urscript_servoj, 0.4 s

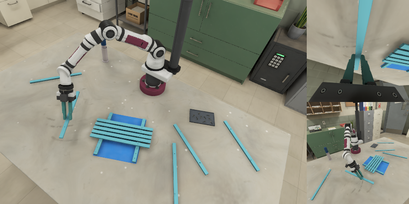R joints 32 54 80 32 47 -110, 514 -194 63, 44 26 -86, -53 85 -1, 17. Camera 809 436 902, -59 -30 -75, -54 84 9
servoj([0.5630, 0.9346, 1.3991, 0.5560, 0.8266, -1.9213])
rq_move(202)

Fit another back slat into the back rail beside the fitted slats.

servoj([0.4175, 0.8936, 1.4888, 0.5218, 0.9462, -2.1827])
rq_move(254)
